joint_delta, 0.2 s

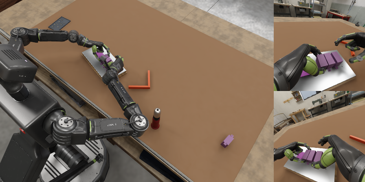R joints 67 40 -76 116 27 -51 122, 527 4 871, 20 80 -57, 97 -24 0, 75, tips 16 2 124, 24 91 125, 7 92 125, -10 41 66, -21 39 59. L joints 81 50 -92 92 109 -28 28, 549 96 825, -16 -69 -71, -97 24 -1, 47, tips 16 -15 124, 24 -77 125, 6 -77 125, -10 -43 56, -22 -42 51. Torso joints 281. Base. Camera -32 -666 1863, 42 35 -84, 64 -77 0

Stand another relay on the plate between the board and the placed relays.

R500500500499501500500500t500500500i500500500m500500500r500500500l500500500 L501499500499499498502485t500487498i500506500m500507498r500500500l501501501 B500500500
